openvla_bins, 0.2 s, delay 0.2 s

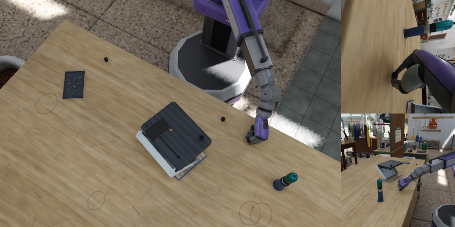R 349 115 1337, -52 49 70, 32 87 -38, 0, tips 15 35 122, 16 64 122, 7 33 79, -9 30 71, -18 31 63. Base. Camera 1300, -2 -39 -92

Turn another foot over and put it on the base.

127 128 128 137 153 118 0 128 128 128 128 128 128 128 128 128 128 128 128 128 128 128 128 128 128
